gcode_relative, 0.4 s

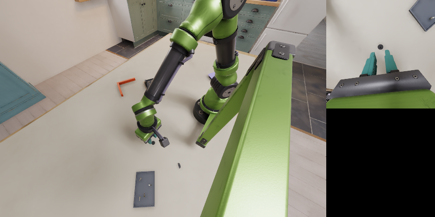R 165 319 820, 0 0 -100, 6 100 0, 26. Camera 21 439 1297, 33 -49 -81, -83 -56 0

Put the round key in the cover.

G91 G1 X-0.1 Y1.0 Z-32.9
